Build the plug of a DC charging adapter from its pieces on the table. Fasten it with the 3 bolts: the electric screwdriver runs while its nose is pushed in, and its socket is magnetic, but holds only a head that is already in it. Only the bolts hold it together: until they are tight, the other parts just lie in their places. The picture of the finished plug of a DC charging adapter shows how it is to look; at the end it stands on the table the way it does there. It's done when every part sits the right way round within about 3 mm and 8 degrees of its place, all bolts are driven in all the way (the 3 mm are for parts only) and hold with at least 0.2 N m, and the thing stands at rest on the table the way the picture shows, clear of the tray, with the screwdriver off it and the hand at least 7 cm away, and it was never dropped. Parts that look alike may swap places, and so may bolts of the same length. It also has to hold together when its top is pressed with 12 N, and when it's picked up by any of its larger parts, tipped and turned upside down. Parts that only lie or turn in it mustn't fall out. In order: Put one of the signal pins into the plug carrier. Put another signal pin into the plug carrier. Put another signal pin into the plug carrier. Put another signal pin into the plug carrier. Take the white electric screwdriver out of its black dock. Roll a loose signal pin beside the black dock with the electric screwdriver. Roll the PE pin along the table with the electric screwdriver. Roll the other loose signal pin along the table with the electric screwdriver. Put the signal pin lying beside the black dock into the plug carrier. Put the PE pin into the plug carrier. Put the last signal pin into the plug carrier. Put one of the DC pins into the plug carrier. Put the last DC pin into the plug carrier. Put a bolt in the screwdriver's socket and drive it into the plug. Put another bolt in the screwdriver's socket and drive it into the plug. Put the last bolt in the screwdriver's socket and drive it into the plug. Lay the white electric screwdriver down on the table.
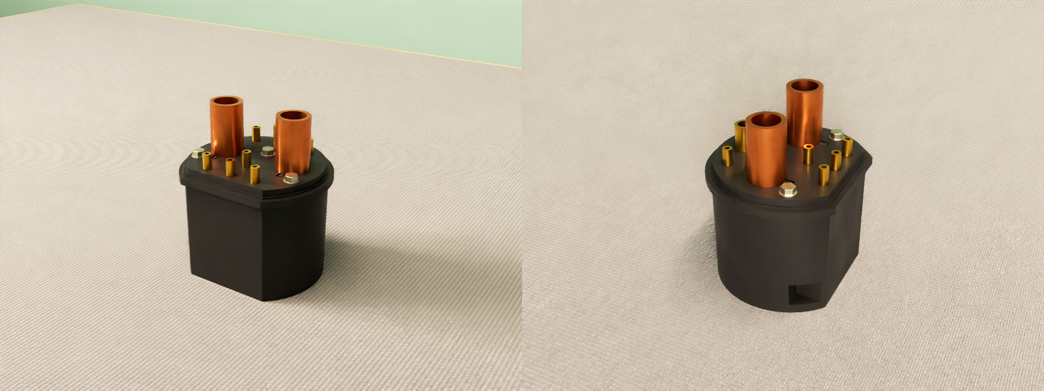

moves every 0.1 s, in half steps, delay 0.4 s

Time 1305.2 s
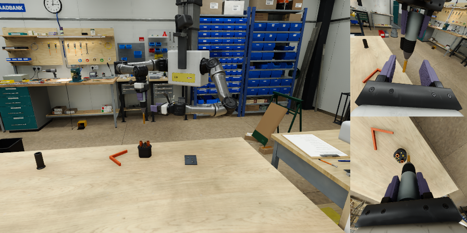C519 R441578579501600501544498590037e393531646 L460589571411503546546499589056e581588569

hold
hold
hold
hold
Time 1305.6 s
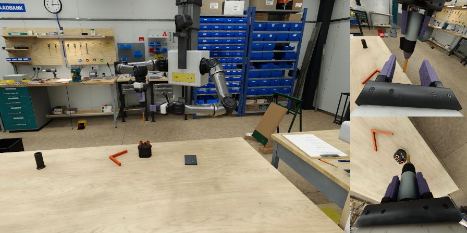C519 R441578579501600501544499590037e393531647 L460588570411503546546499589056e580588569

L500500500
hold
hold
hold
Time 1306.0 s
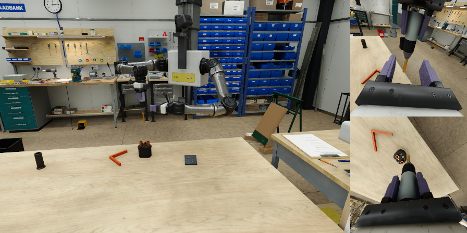C519 R441578579501600501544499590037e393531647 L460588570411503546546499589056e580588569

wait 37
L502500499499500498472
L509504495496498493500
L518508488495496487500
L532512480490496478500
L542518477486494471500
L546520472486492467500
